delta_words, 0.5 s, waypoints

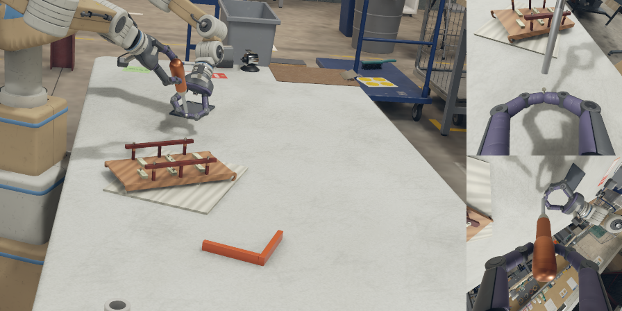R -96 521 1905, 61 56 56, -14 -62 77, 29, tips 0 -23 145, 0 22 145. L -69 687 2037, -21 65 -73, -97 -21 9, 0, tips 0 6 129, 0 -6 130. Base. Camera 739, 3 36 93, 100 -9 0

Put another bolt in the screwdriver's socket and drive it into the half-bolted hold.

R up 1 tipaway 0 close 15t500522491i500467484 L right 1 up 6 near 10t500497498i500505496 B500500500
